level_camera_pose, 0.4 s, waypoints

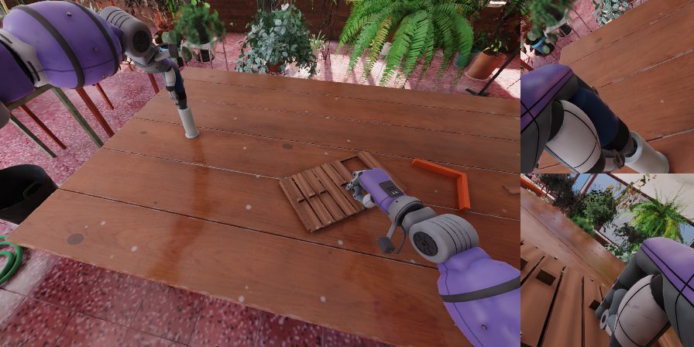R 242 448 323, -15 84 52, -24 -54 80, 0, tips 21 44 81, 17 47 124, 7 44 75, -10 40 66. L -250 330 581, 3 100 -1, 4 -1 -100, 25, tips 15 -27 124, 21 -69 125, 4 -64 123, -12 -64 122. Base. Head 13 50. Camera 475, 0 77 64, 100 0 0
R561612331485584552476446580000t500500500i500500500m500500500r500500500 L438582395503600499504499400025t500500500i500500500m500500500r500500500 B500500500 E500500

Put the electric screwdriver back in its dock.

Ri500501501m500500499 L438585395503600499504499400010t504471489i499520493m500504499 E499500
